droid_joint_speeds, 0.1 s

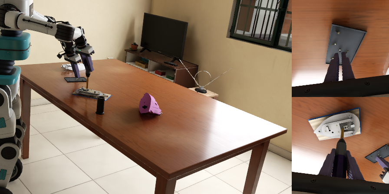R joints 84 27 -97 106 -116 61 -138, 491 7 166, 33 31 -89, -69 73 0, 29. L joints 54 53 -86 115 -142 82 -75, 432 282 36, 30 23 -93, -60 80 0, 9. Torso joints 406. Base. Camera 335 -2084 726, 24 92 -32, 97 -21 12

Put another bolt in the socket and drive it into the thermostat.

[-0.01, 0.01, -0.01, 0.00, -0.01, -0.02, -0.01, 0.85, -0.05, 0.01, -0.08, -0.12, -0.10, -0.25, -0.25, 0.93, 0.000, 0.000, 0.000, 0.00]
